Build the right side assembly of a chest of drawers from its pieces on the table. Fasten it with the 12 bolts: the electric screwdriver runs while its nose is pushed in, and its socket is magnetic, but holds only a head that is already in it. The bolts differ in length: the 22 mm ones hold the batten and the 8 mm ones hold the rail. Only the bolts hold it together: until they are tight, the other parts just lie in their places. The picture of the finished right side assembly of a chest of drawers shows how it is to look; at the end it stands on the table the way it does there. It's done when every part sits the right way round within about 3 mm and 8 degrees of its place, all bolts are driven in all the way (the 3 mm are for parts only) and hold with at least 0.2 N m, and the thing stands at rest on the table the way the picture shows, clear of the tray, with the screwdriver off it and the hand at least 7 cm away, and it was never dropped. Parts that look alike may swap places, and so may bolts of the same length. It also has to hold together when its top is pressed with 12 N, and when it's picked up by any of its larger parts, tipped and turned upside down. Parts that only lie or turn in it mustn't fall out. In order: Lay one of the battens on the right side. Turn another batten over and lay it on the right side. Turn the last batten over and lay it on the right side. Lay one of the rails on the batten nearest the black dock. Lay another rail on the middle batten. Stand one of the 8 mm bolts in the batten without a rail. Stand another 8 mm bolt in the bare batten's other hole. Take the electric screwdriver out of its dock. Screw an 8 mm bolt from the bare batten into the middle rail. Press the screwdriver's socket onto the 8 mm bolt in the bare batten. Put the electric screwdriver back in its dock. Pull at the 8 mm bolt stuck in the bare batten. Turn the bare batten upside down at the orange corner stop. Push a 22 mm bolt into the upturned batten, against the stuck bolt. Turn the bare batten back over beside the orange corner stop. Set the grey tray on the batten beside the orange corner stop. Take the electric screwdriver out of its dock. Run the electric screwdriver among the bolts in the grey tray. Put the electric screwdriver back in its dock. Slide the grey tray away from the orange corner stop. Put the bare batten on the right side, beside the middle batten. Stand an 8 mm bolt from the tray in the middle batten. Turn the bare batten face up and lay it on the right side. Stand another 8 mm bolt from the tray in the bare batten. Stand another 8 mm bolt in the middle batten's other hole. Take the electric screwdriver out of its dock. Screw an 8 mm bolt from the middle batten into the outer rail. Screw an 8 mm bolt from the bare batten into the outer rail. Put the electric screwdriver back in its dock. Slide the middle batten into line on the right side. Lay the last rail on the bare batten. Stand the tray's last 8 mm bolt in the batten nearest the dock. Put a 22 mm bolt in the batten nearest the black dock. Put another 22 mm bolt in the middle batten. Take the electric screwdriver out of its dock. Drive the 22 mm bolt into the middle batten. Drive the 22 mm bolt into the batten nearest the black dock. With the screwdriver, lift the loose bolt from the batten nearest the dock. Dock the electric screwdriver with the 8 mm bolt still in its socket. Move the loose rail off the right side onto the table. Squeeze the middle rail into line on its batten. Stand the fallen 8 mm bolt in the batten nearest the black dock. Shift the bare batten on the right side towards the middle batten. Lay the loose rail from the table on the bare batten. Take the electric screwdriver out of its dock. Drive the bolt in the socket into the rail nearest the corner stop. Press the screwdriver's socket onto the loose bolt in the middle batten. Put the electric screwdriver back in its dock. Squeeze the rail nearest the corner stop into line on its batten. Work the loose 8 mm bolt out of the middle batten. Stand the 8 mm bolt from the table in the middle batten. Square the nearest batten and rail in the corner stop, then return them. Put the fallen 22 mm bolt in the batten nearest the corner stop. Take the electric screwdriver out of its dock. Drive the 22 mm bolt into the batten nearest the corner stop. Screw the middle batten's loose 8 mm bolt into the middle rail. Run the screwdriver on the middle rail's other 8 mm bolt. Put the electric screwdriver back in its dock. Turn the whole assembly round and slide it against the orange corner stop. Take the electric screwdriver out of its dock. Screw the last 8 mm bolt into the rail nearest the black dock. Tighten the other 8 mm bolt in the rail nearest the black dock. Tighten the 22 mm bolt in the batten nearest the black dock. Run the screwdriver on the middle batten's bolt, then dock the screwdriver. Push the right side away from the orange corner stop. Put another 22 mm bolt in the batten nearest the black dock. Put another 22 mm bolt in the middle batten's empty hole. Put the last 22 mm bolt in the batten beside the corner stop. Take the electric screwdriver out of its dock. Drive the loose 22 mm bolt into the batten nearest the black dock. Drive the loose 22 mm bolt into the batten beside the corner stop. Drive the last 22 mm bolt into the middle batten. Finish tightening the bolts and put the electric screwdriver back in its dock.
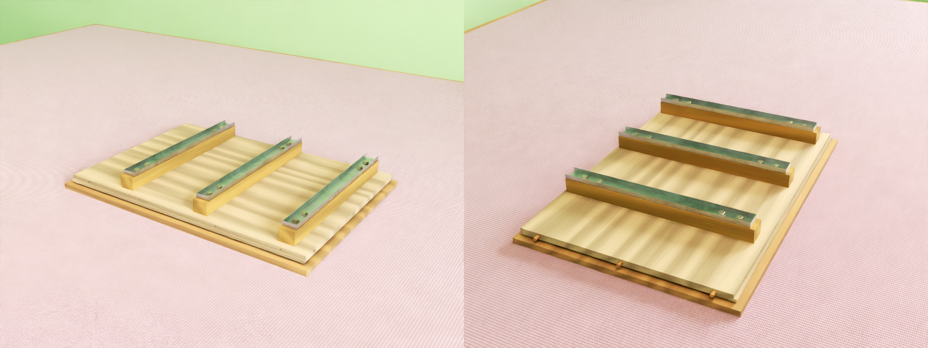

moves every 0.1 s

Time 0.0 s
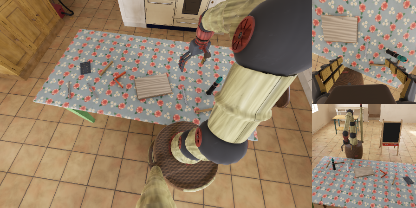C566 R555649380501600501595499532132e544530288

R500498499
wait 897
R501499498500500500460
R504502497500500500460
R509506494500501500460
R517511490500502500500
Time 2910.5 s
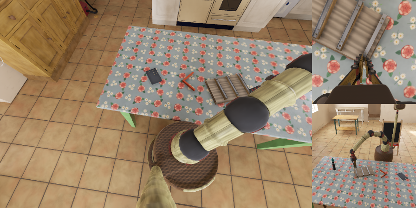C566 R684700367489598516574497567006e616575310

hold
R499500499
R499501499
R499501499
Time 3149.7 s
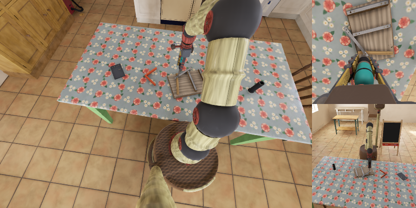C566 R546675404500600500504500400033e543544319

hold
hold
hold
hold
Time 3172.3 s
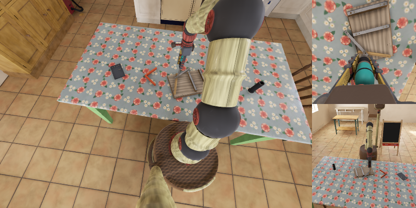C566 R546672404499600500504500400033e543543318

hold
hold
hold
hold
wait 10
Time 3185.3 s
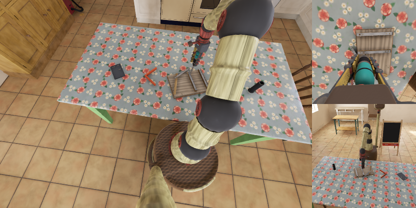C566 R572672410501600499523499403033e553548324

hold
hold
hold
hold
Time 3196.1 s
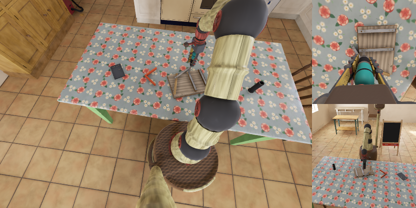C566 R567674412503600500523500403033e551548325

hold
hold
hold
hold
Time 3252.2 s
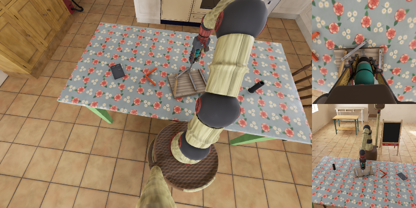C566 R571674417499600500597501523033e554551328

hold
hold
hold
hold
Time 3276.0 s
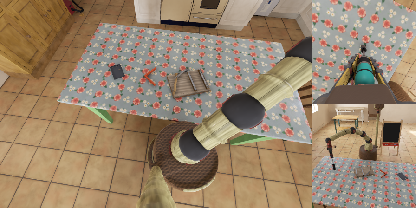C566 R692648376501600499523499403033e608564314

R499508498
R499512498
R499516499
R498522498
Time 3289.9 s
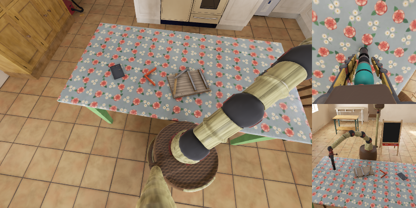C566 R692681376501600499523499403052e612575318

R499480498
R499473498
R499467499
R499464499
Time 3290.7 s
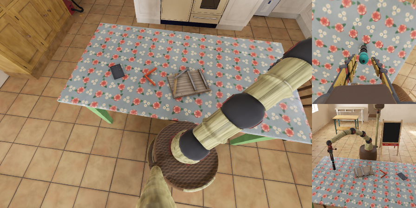C566 R692655376501600499523499403052e608566315

R499469499
R499476499
R500482499
R499490498
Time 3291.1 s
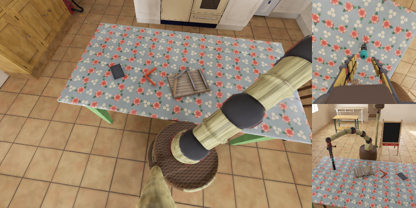C566 R692645376501600499523499403052e608564314

R499495498
hold
hold
hold
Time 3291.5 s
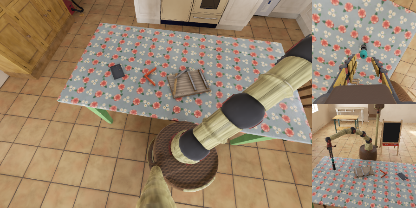C566 R692644376501600499523499403052e608564314

hold
hold
hold
hold
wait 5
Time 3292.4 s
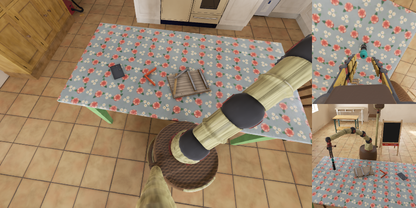C566 R692644376501600499523499403052e608564314

hold
hold
hold
hold
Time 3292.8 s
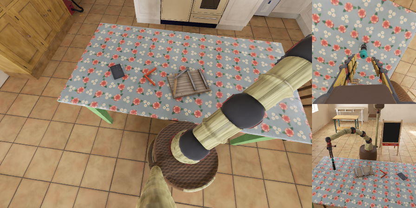C566 R692644376501600499523499403052e608564314

hold
hold
hold
hold
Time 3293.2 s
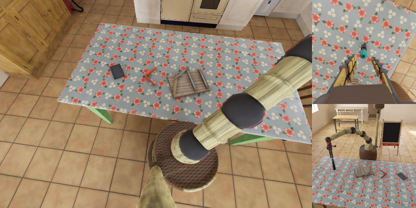C566 R692644376501600499523499403052e608564314

hold
hold
hold
hold
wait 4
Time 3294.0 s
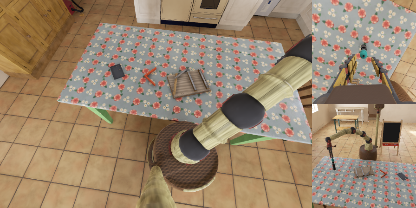C566 R692644376501600499523499403052e608564314

hold
hold
hold
hold
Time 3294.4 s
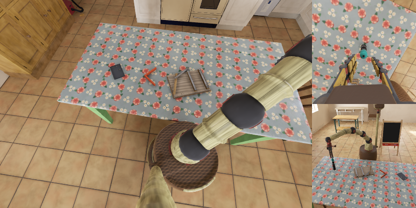C566 R692644376501600499523499403052e608564314

hold
hold
hold
hold
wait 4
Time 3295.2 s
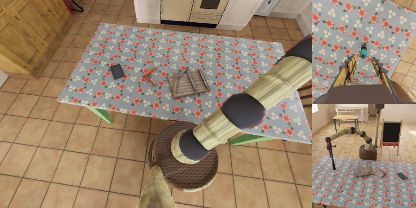C566 R692644376501600499523499403052e608564314

hold
hold
hold
hold
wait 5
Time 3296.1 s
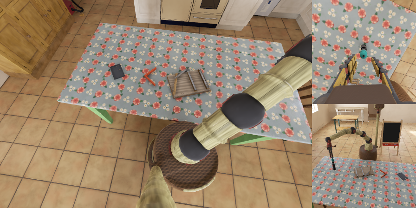C566 R692644376501600499523499403052e608564314

hold
hold
hold
hold
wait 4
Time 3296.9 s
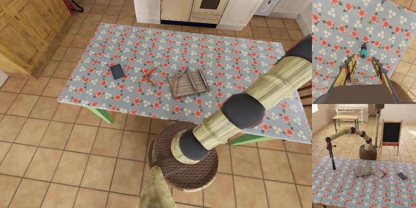C566 R692644376501600499523499403052e608564314

hold
hold
hold
hold
hold
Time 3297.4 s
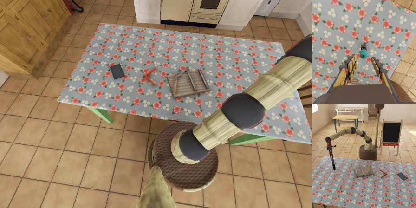C566 R692644376501600499523499403052e608564314

hold
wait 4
R498498499501500500488
R494497500
R487496502500499500500
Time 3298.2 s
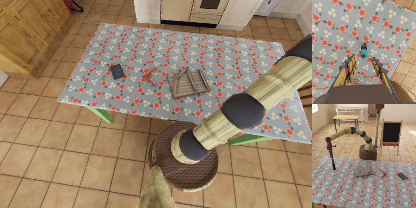C566 R691644376501600499523499403052e607563314

R476494506500497501500
R466494509500496501500
R457494512500496501500
R451495513499495502500
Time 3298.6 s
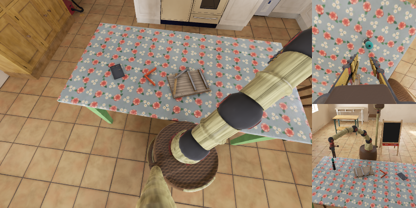C566 R681643379500600499527499404040e599557313

R449499514499495502500
R449504515500495502500
R451511515500495502500
R453515514500495502500
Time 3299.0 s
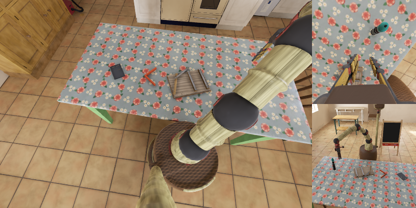C566 R657645387498600498535499406040e588551314

R453518513500495502500
R452519512500495502500
R452520512499494503500
R452520512499494502500
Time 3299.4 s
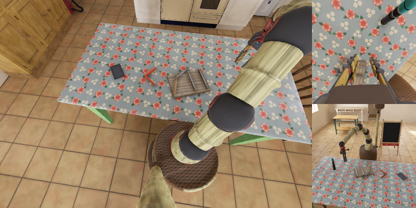C566 R637654393496600497542499409040e581549316

R451519513500495502500
R450518513500495502500
R452520512500495502500
R453521512500495502500
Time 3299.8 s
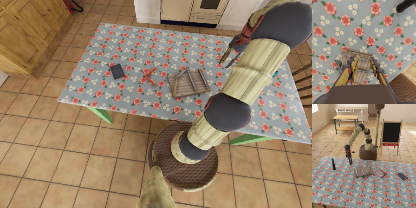C566 R619662398494600495548499413040e573549320

R453520513500495502500
R452520514500495502500
R452520514500494502500
R452520513500494502500
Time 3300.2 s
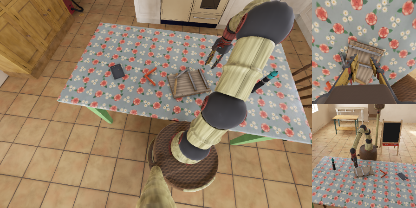C566 R597673405493600494556499417040e567552325

R452520513499495502500
R451520513499495502500
R452520514500495502500
R453519514500495502500
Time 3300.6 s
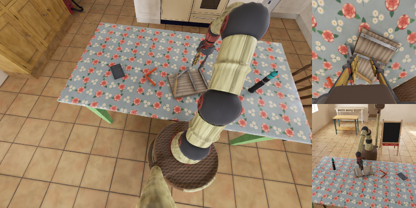C566 R576683411491599492562499422040e560556332

R457519512500495502500
R464518510500496502500
R473517506
R482515504501498501500
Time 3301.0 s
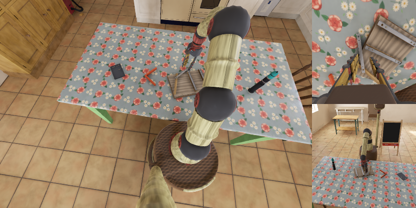C567 R561691416490599490567499425040e554561338

R491511501
R497507500
R500503499
R500501499
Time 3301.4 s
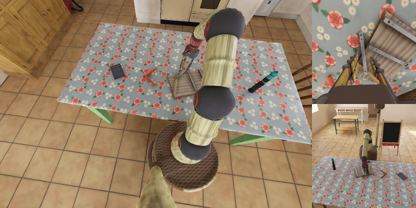C566 R559696416489599490568500426040e553563340

hold
hold
hold
hold
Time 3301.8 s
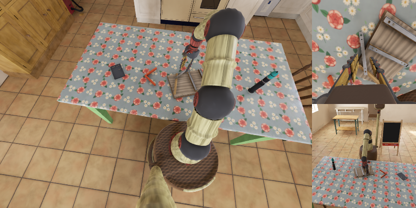C566 R559696416489599490568500426040e553563340

hold
hold
hold
hold
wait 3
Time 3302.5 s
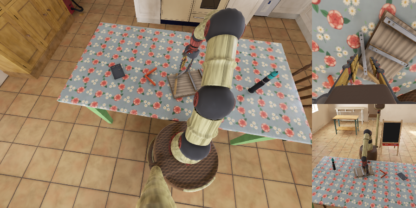C566 R559696416489599491568500426040e553563340

hold
hold
hold
hold
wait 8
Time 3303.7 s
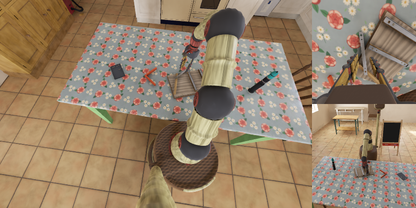C566 R559696416489599490568500426040e553563340

hold
hold
hold
hold
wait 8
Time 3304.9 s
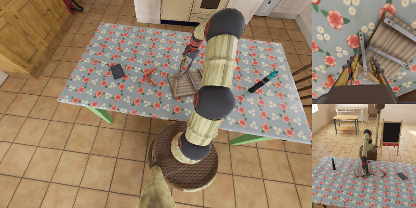C566 R559696416489599491568500426040e553563340

hold
hold
hold
hold
hold
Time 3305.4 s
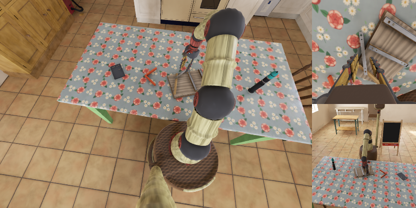C566 R559696416489599491568500426040e553563340

hold
hold
hold
hold
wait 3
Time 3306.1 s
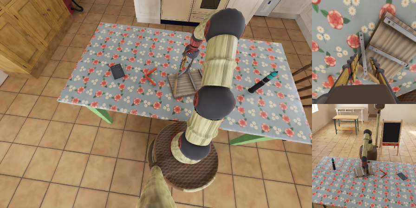C566 R559696416489599491568500426040e553563340

hold
hold
hold
hold
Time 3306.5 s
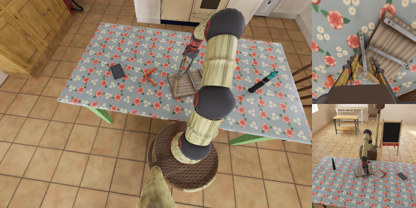C566 R559696416489599491568500426040e553563340

hold
hold
hold
hold
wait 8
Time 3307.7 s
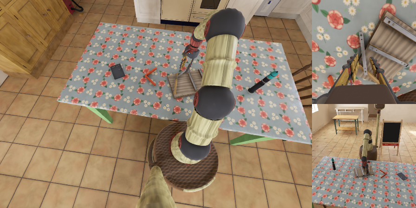C566 R559696416489599491568500426040e553563340

hold
hold
hold
hold
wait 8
